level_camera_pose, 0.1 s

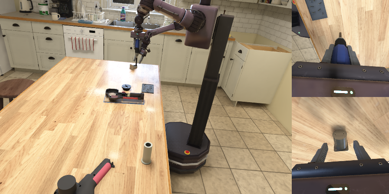R -27 651 1880, -35 88 -34, 70 0 -71, 66. L -28 437 1602, 0 100 0, -96 0 29, 32. Base. Camera 725, 4 48 87, 100 -9 0
R493663720465588466570500429066 L493609650500600500404500529032 B500500500

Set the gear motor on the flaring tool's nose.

R492666719 L493609650500600501404500529000
